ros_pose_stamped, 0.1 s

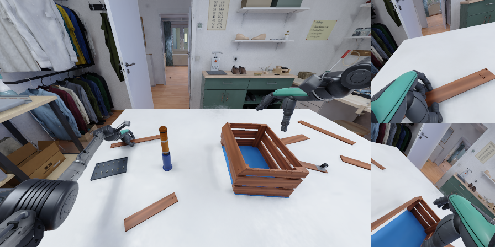R 556 -305 1053, 16 5 -99, 95 26 17, 96, tips 15 -12 123, 21 106 124, 4 106 125, -13 107 122, -28 104 102. L 749 316 761, 12 -39 -91, -95 -30 0, 16, tips 17 -25 107, 18 -67 107, 6 -45 63, -10 -42 57, -22 -41 51. Base. Head 0 23. Camera 171 0 1273, 84 0 -54, 0 -100 0
right_pose: {position: {x: 0.5558, y: -0.3051, z: 1.0527}, orientation: {x: 0.606, y: 0.791, z: 0.067, w: 0.049}}
right_gripper: {position: 0.0960}
right_thumb: {thumb_x: 0.0150, thumb_y: -0.0120, thumb_z: 0.1231}
right_index: {index_x: 0.0211, index_y: 0.1057, index_z: 0.1242}
right_middle: {middle_x: 0.0040, middle_y: 0.1062, middle_z: 0.1253}
right_ring: {ring_x: -0.0125, ring_y: 0.1067, ring_z: 0.1216}
right_little: {little_x: -0.0282, little_y: 0.1044, little_z: 0.1022}
left_pose: {position: {x: 0.7494, y: 0.3155, z: 0.7611}, orientation: {x: 0.789, y: -0.579, z: 0.167, w: 0.125}}
left_gripper: {position: 0.0161}
left_thumb: {thumb_x: 0.0171, thumb_y: -0.0249, thumb_z: 0.1068}
left_index: {index_x: 0.0177, index_y: -0.0672, index_z: 0.1075}
left_middle: {middle_x: 0.0064, middle_y: -0.0448, middle_z: 0.0628}
left_ring: {ring_x: -0.0099, ring_y: -0.0422, ring_z: 0.0565}
left_little: {little_x: -0.0220, little_y: -0.0414, little_z: 0.0511}
base: {forward: 0.0000, left: 0.0000, turn_left: 0.000}
head: {pan: 0.000, tilt: 0.400}

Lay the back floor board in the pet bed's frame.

right_pose: {position: {x: 0.5554, y: -0.3051, z: 1.0530}, orientation: {x: 0.606, y: 0.791, z: 0.068, w: 0.049}}
right_thumb: {thumb_x: 0.0149, thumb_y: -0.0119, thumb_z: 0.1231}
right_index: {index_x: 0.0211, index_y: 0.1056, index_z: 0.1243}
right_middle: {middle_x: 0.0039, middle_y: 0.1062, middle_z: 0.1253}
right_ring: {ring_x: -0.0126, ring_y: 0.1067, ring_z: 0.1216}
right_little: {little_x: -0.0282, little_y: 0.1043, little_z: 0.1022}
left_pose: {position: {x: 0.7495, y: 0.3156, z: 0.7798}, orientation: {x: 0.788, y: -0.579, z: 0.168, w: 0.125}}
left_gripper: {position: 0.0011}
left_thumb: {thumb_x: 0.0178, thumb_y: -0.0290, thumb_z: 0.1048}
left_index: {index_x: 0.0186, index_y: -0.0613, index_z: 0.1054}
left_middle: {middle_x: 0.0064, middle_y: -0.0443, middle_z: 0.0632}
left_ring: {ring_x: -0.0099, ring_y: -0.0418, ring_z: 0.0564}
left_little: {little_x: -0.0216, little_y: -0.0413, little_z: 0.0510}
